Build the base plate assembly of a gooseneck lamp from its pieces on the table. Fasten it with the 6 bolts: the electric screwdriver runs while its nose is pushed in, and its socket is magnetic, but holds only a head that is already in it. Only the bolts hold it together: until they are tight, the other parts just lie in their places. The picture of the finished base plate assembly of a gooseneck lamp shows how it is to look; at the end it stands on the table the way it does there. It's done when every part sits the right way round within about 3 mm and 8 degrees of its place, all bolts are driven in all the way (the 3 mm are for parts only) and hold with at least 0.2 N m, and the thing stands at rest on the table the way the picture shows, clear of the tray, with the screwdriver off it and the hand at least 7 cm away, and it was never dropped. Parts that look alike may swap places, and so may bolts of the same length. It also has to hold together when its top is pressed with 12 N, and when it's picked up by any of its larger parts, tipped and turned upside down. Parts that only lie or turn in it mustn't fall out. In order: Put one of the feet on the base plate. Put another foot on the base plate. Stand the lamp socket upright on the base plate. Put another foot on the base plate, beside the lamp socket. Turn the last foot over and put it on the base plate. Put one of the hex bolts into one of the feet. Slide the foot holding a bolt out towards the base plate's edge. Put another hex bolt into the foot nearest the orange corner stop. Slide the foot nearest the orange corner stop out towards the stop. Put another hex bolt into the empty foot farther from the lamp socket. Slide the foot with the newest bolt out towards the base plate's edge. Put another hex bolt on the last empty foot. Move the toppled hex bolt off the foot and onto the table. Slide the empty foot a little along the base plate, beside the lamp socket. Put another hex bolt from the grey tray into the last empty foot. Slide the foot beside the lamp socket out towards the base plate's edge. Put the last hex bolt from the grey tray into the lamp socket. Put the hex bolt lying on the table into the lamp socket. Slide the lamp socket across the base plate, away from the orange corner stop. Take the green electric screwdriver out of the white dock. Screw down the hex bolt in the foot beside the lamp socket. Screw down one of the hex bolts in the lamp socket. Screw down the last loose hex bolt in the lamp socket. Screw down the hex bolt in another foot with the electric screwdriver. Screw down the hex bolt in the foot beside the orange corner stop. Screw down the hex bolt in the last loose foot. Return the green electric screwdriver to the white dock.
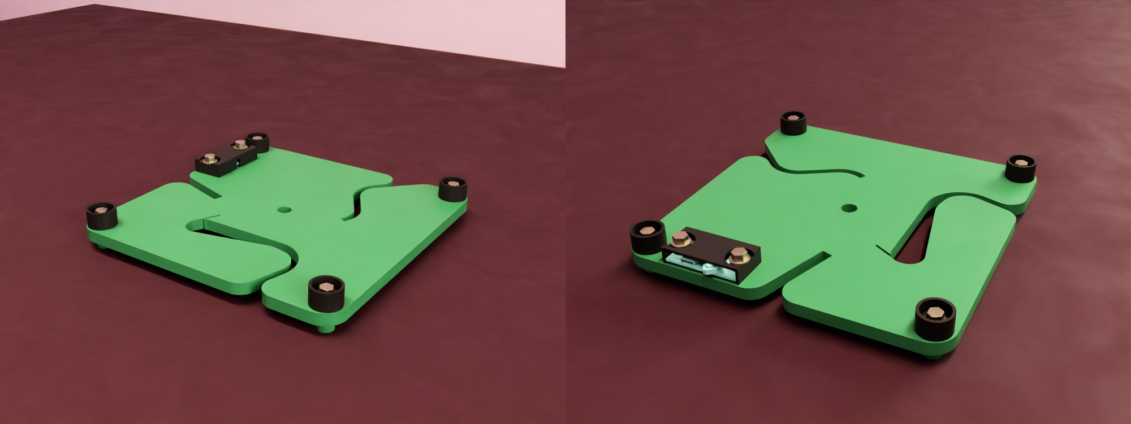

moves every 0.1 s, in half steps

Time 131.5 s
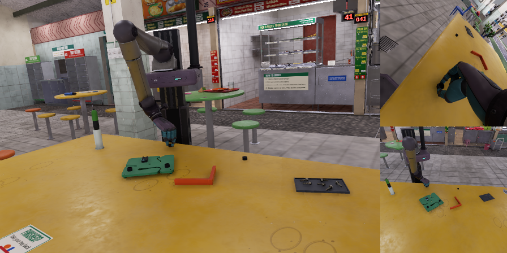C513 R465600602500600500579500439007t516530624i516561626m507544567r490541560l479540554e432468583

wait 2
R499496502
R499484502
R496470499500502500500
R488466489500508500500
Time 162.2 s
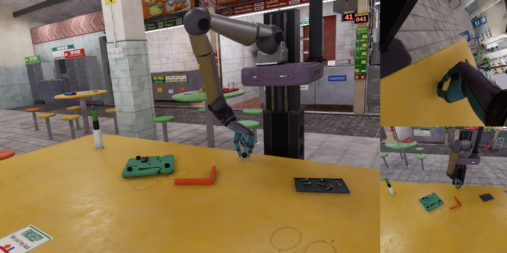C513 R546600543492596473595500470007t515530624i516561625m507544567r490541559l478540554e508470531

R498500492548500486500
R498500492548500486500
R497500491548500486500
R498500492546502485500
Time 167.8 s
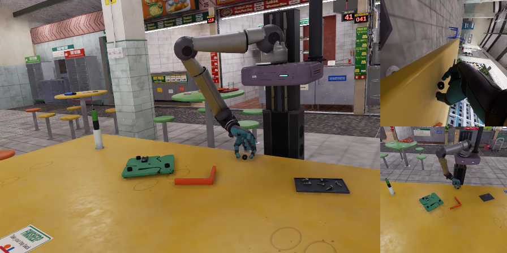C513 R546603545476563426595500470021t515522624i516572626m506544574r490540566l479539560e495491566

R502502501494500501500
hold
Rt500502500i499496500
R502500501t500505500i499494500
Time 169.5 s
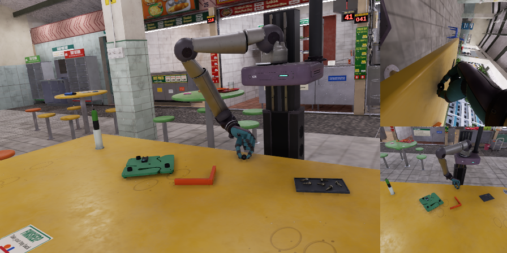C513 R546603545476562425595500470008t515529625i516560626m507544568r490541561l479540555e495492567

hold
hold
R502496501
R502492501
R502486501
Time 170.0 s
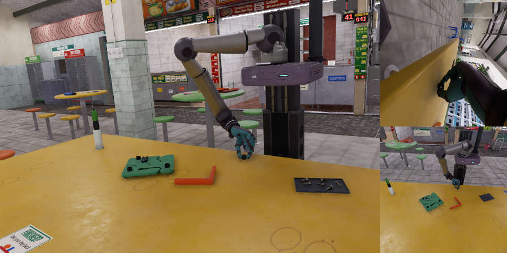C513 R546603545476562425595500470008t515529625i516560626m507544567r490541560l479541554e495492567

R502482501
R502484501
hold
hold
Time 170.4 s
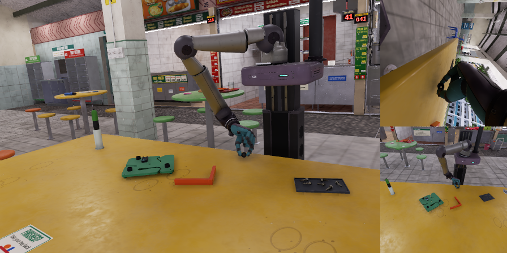C513 R546601545476562425595500470008t515529625i516560626m507544567r490541560l479541554e495490567

hold
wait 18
R502498501
R500484500
R497468501500502500500
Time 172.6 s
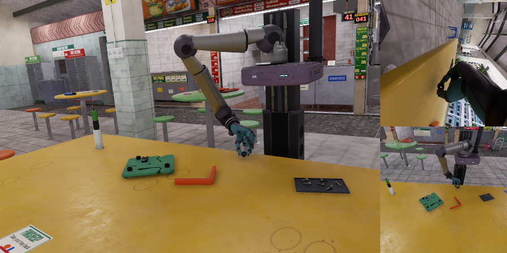C513 R546599545476562425595500470008t515529625i516560626m507544567r490541560l479541554e495489567

R490464500506510499500
R483468500511518495500
R473480501516528494500
R466488501520534492500
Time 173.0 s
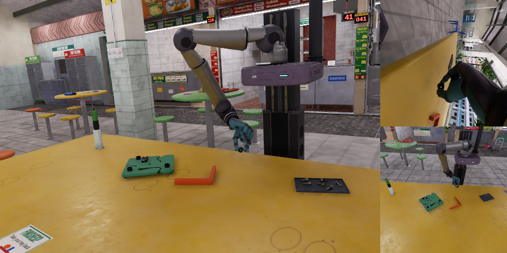C513 R543595545470567432592500460008t515529625i516560626m507544567r490541560l479541554e495482567

R460494502522538489500e503458509
R456496504523540487500
R454496503522542486500
R452496504520542485500
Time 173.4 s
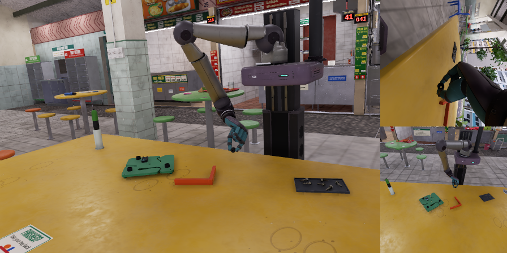C513 R535595546462577448580500441008t515529625i516560626m507544567r490541560l479541554e496476568

R451494501520544482500
R450494502520544482500
R450494502518544481500
R450494502518542481500
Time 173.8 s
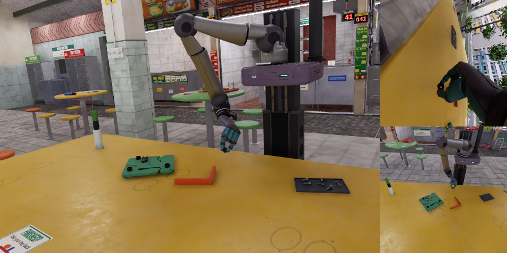C513 R527595547461586467564499423008t515529625i516560626m507544567r490541560l479541554e497469567

R448494501517542478500
R447496503516542477500
R447498503513544477500
R449498504511544476500
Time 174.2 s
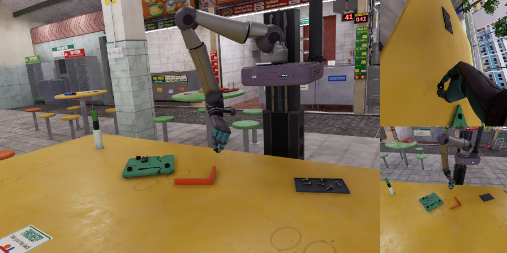C513 R518594548466593483544500410008t515529625i516560626m507544567r490541560l479541554e499462565

R449498504510542475500
R449496504510542475500
R449494504508542474500
R449494504505542475500
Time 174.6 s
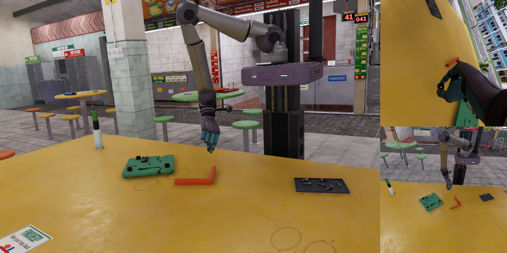C513 R510594549478597495521500402008t515529625i516560626m507544567r490541560l479541554e501458564

R449496507504542473500
R449498507504544473500
R448498509502544472500
R447498507499544473500
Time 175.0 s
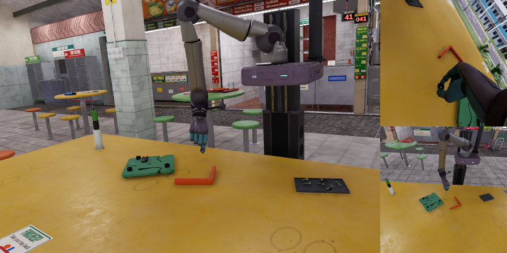C513 R503594550492600500498500400008t515529625i516560626m507544567r490541560l479541554e501456565

R446498509498542474500
R444498508496542473500
R446498509494542474500
R446498509494544474500
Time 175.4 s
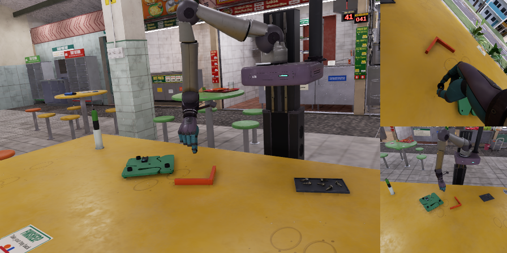C513 R494594551507600498474500403008t515529625i516560626m507544567r490541560l479541554e501456567

R447500510491544474500
R447500510490542476500
R449500511487542477500
R451500512487542477500
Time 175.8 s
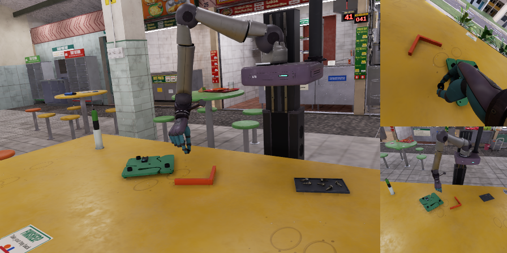C513 R486594553519597489452499412008t515529625i516560626m507544567r490541560l479541554e500459569

R449498511486544478500
R449498511484542477500
R448498513483542479500
R449498511482542480500
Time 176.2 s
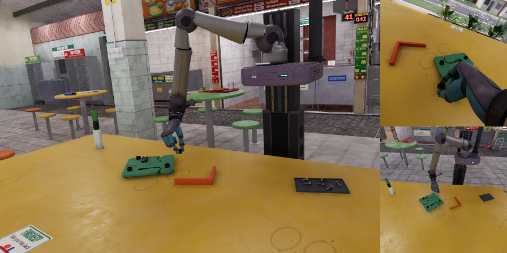C513 R478594554528593475433500426008t515529625i516560626m507544567r490541560l479541554e499463573

R451500512481544482500
R453500512480544484500
R455500513478542485500
R458500512478542485500
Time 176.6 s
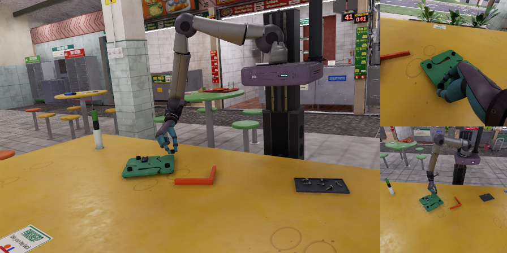C513 R470594555528586458417500444008t515529625i516560626m507544567r490541560l479541554e498467578

R461500512479538488500
R468500512481532489500
R477506509485524494500
R487512505491516496500
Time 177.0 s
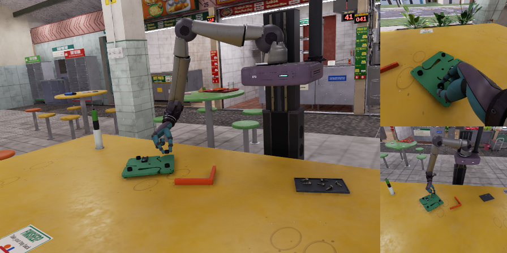C513 R464594556525580446409500458008t515529625i516560626m507544567r490541560l479541554e497471584

R494512501494510498500
hold
hold
hold
hold
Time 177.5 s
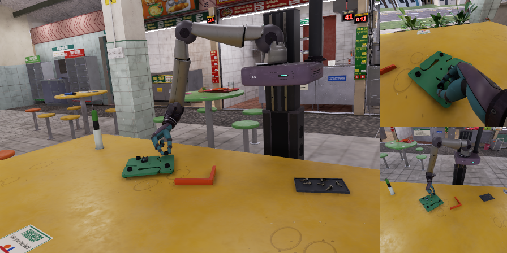C513 R463596556523579443407500462008t515529625i516560626m507544567r490541560l479541554e497473585

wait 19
R502500501
R503508502
R504516505
R505518503
R505516503e500514510
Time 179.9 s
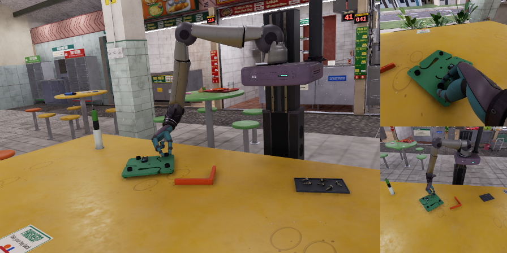C513 R463598557523579443408500462008t515529625i516560626m507544567r490541560l479541554e497475585

hold
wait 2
Rt501506498i501494498
Rt500502499i500498499
Rt500499500i500501500
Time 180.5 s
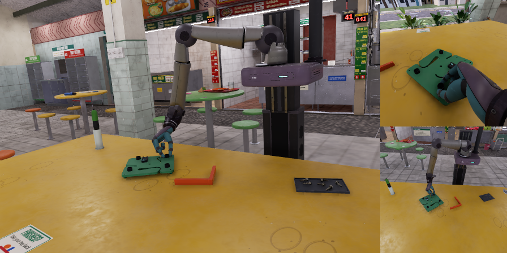C513 R464599557523579443407500462008t515529625i516560626m507544567r490541560l479541554e497476587

Rt500497500i500503500
Rt500495500i499505500
Rt500489500i499513499m500500502r500500502l500500502
Rt500494500i499510499m500498504r500498503l500498503
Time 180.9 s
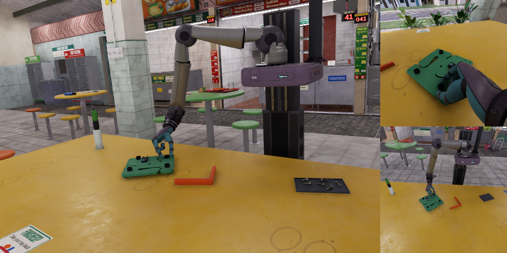C513 R464599557523579443407500462017t515523625i515566626m507544567r490541560l479541555e497476587

Rt500498500m500498504r500498503
Rt500502500i500501500m500500505r500499503l500499503
hold
hold
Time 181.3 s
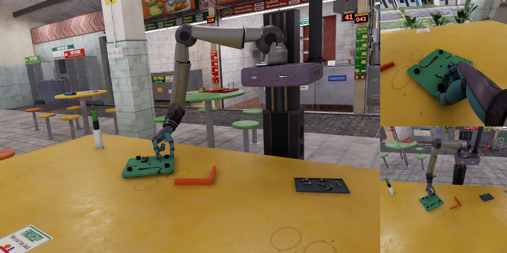C513 R464599557523579443407500462022t515521625i515573625m507543573r490539564l478539558e497476587

Ri500499500r500501502l500500501
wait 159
Ri500501500
Rt500493501i500509501
Rt500481501i500520501
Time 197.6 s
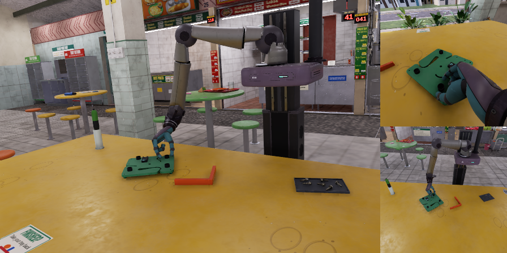C513 R464599557523579443407500462024t515520625i515575626m507543574r490540566l478539559e497476587

Rt500472499i500528499
Rt500474497i501522497
Ri501513497
hold
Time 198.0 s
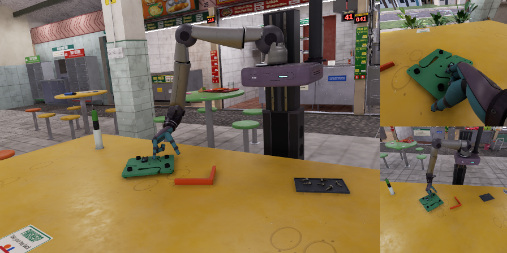C513 R464599557523579443407500462067t515490623i515602625m507543574r490540566l478539559e497476587

hold
hold
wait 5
R503494499t500515502i499491501
R503480499t500517499i499488501
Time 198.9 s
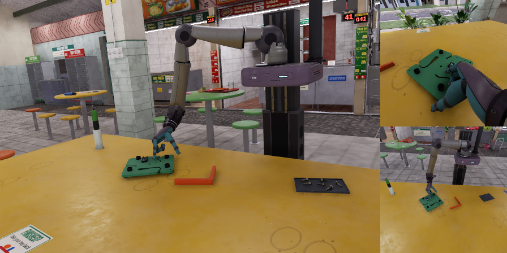C513 R464599557523579443407500462059t515496624i515597626m507543574r490540566l478539559e497476586

R509466494502498501500t500515496i500489500
R526460484503496502500t500510490i500495498
R543466471508492503500t501511485i500492489
R561478457509490504500t501511487i501489482
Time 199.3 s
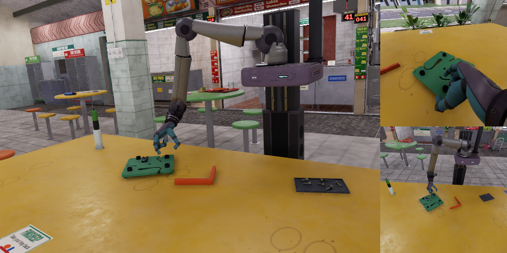C513 R468593554524580445408500460035t516514612i515583620m507543574r490540566l478539559e498470585

R574490444513486506500t501513492i501490484
R590498435514484507500t501510497i502491492
R603500427516482508500t501512499i501490498
R609502421518482510500t501507500i502488500
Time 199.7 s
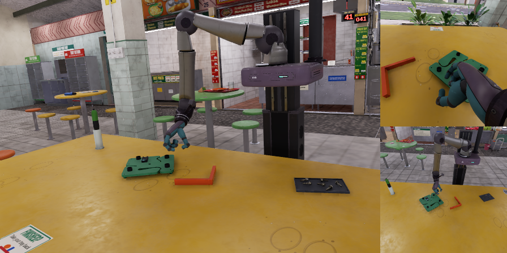C513 R482593544524585454412499452014t517528606i517570607m507543574r490540566l478539559e498465578

R608500419518482510500i500493500
R608500419518482510500t500502500i500495500
R609500421518482510500t499495499i500498499
R609500421517480511500t500502498i502492497m500500498r500500498l501500498
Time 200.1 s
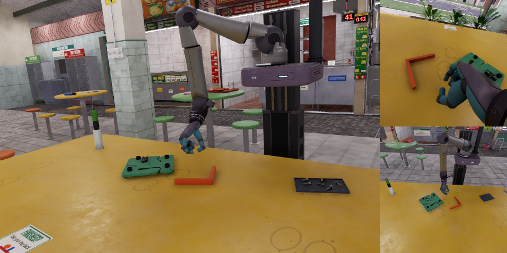C513 R499594531524591465417500444010t517528606i518564607m507543574r490540566l478539559e499462566

R609502421517480511500t501509495i503487494m500500497r500500497
R609504421517480511500t501513495i502486494m500500497l501501497
R610504423515482513500t501511496i501493497m500500497r500500497
R609504424515482513500t500494504i498511506m499500502r499500502l500500502
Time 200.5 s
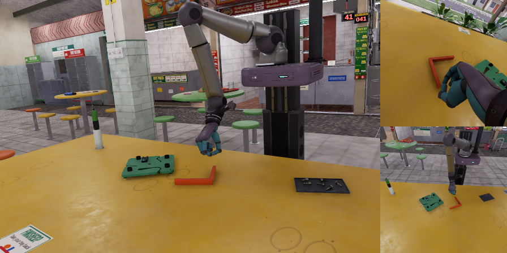C513 R516594519521595476424500435000t518539602i520552603m507543570r491540562l479540556e503462549

R611502425515482513500t500493504r499500502l500500502
R609498424514482515500i498509504m500500502r500500502
R608498423514482515500m500500502r500500502l500500501
R609500421514482515500
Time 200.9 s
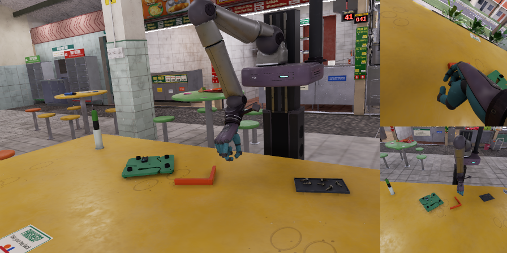C513 R533595506515598485431500428006t518532606i518563608m506543573r490540566l479540559e512463528

R607506420514480515500r500500501
R608508419514480515500
R607510420512482515500
R612510421512482515500
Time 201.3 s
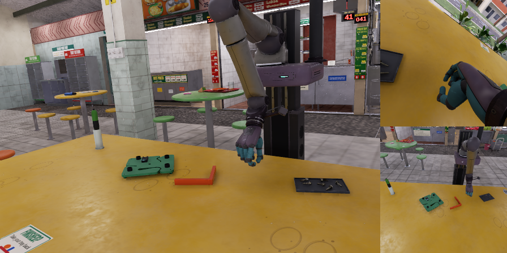C513 R550596493508599494439500421006t518532606i518563608m506543574r490540566l479540559e529464509

R614510425510482517500
R610506427510482517500
R602504431510482517500
R589502437510484514500e603494459
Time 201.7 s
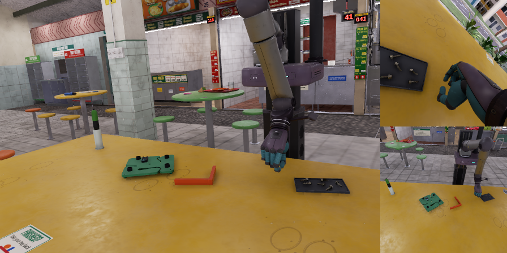C513 R564598483500600500446500416006t518532606i518563608m506543574r490540566l479540559e550464496

R577502446507488512500
R560502458506490509500
R545504470
R526502484
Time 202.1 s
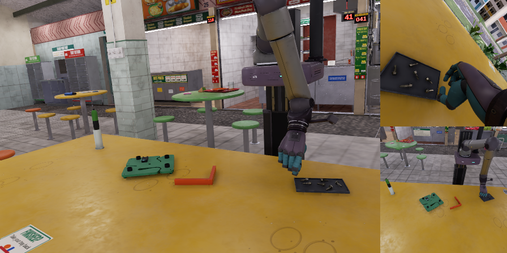C513 R576598475494600503451500413006t518532606i518563608m506543574r490540566l479540559e562463492

R512500493
hold
hold
hold
hold
R499498502
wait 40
R502498501501500503500
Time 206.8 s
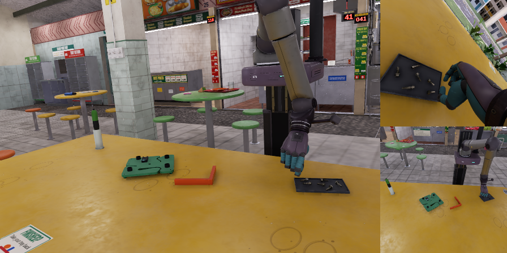C513 R577598474494600504452500412006t518532606i518563608m506543574r490540566l479540559e563463491

R503500499503498509500
R507500497506498516500
R508502496509500523500
R511504495511500529500
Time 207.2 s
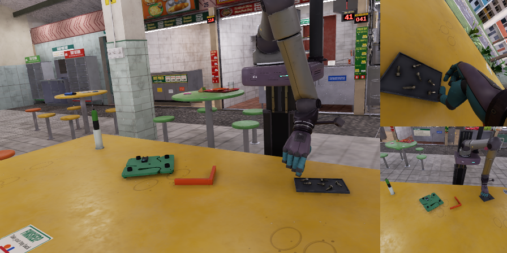C513 R577599474487599506452499412006t518532606i518563608m506543574r490540566l479540559e569463490

R513506495515500535500
R514506493516500540500
R514504493517500543500
R514506493519502544500
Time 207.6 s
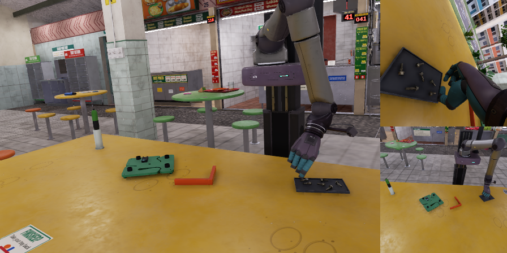C513 R578600473467593514453497412006t518532606i518563608m506543574r490540566l479540559e582466488

R514506493519502544500
R514508493519502544500
R514508493519502544500
R514508493519502544500
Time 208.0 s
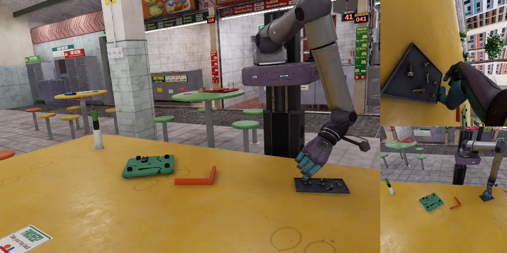C513 R580600471446581524453494412006t518532606i518563608m506543574r490540566l479540559e594474488

R513508495519502544500
R512508496516502540500
R512508496515502535500
R508512498511502527500
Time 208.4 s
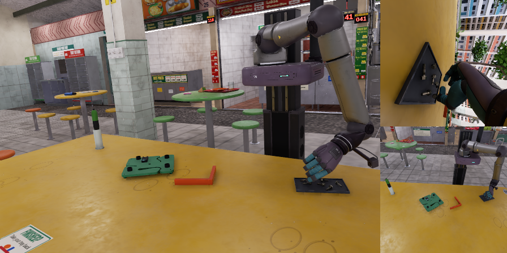C513 R581601470430564532453492412006t518532606i518563608m506543574r490540566l479540559e603484488

R506520499508502517500
R502520501
R499514502
hold
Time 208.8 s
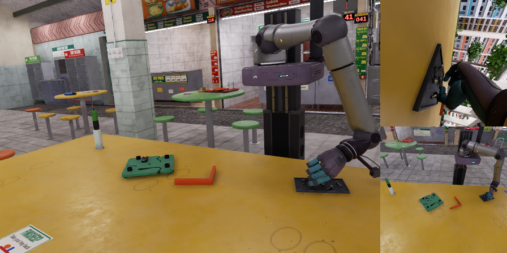C513 R582604470426557535453492412006t518532606i518563608m506543574r490540566l479540559e605490489

hold
hold
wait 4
R501500503
hold
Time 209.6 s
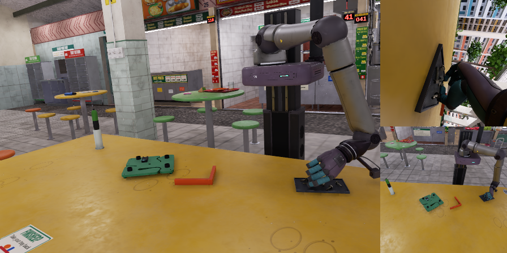C513 R582604470426557534453492412006t518532606i518563608m506543574r490540566l479540559e605491489

R499502504
R501502503
R501502503
R502502501
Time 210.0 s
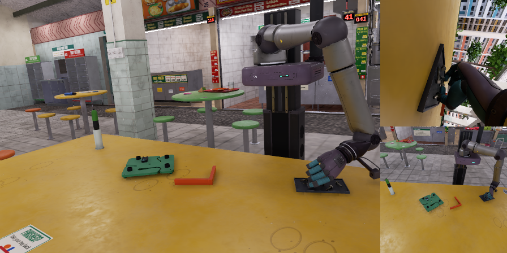C513 R582605470426557534453492412006t518532606i518563608m506543574r490540566l479540559e605491489

hold
R499502502
R499502502
R499498502t500499501
Rt500499501
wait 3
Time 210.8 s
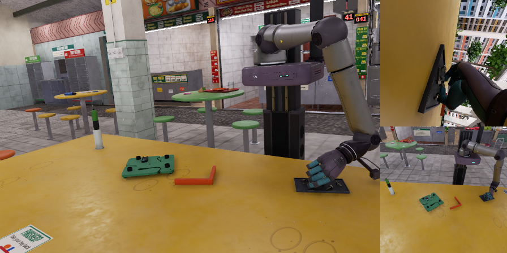C513 R582605470426557534453492412007t517531606i518563608m506543574r490540566l479540559e605491489

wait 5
R501500503
R499502502t500505500i500495500
hold
Ri501495500
Ri501495500
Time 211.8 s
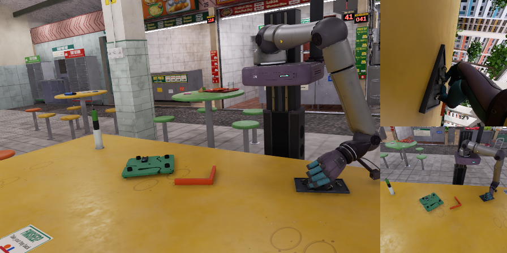C513 R582605470426557534453492412000t517535606i518558608m506543574r490540566l479540559e605492489

Rt501501500i501495500
Rt501497500i500499499
R499500504t501499499i500499498m500501499r500500498l500500499
Rt501501499i500498498m500500498l500500498
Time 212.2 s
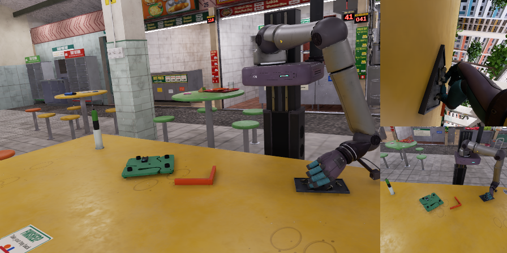C513 R582605470426557534453492412001t517534606i519557608m506543574r490540566l479540559e605492489

Ri500498500m500500497r500500497
hold
hold
hold
